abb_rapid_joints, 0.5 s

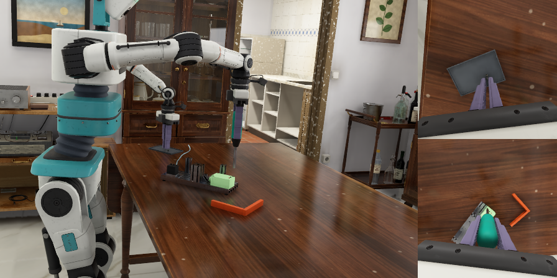R joints 101 1 -108 56 -71 82 -128, 558 -4 981, 1 0 -100, 0 -100 0, 37. L joints 55 93 -89 98 -93 56 44, 303 546 791, 0 0 -100, 61 -79 0, 8. Torso joints 397. Base. Camera 319 -1539 1292, 9 97 -21, 99 -8 7
T_ROB_R: MoveAbsJ [101.1,0.8,-108.0,55.9,-71.3,81.6,-128.1], vmax, fine, tool0;
T_ROB_R: g_MoveTo 36.7;
T_ROB_L: MoveAbsJ [54.7,92.9,-88.8,97.7,-93.3,56.1,43.5], vmax, fine, tool0;
T_ROB_L: g_MoveTo 8.0;
Set_torso [396.9];
Set_base [0.0,0.0,0.0];

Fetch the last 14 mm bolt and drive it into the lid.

T_ROB_R: MoveAbsJ [101.2,0.8,-107.9,55.9,-71.3,81.7,-128.1], vmax, fine, tool0;
T_ROB_R: g_MoveTo 0.4;
T_ROB_L: MoveAbsJ [53.2,90.9,-89.9,95.6,-93.6,53.6,44.0], vmax, fine, tool0;
T_ROB_L: g_MoveTo 0.0;
Set_base [-0.1,0.1,0.0];
